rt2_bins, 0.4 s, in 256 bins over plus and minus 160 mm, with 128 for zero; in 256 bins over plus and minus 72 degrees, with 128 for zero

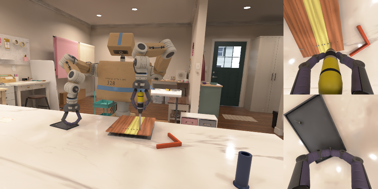R 446 -170 10, -7 -8 -99, -76 65 0, 0, tips 0 -8 130, 0 6 130. L 459 264 169, 0 1 -100, 8 100 1, 25, tips 0 21 146, 0 -21 146. Base. Camera 1324 480 378, -96 -23 -16, -24 97 4

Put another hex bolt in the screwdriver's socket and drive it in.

0 128 128 128 128 128 128 255 128 128 128 128 128 128 128 128 128 128 128 128 234 128 128 128 128 128 128 128 128 128
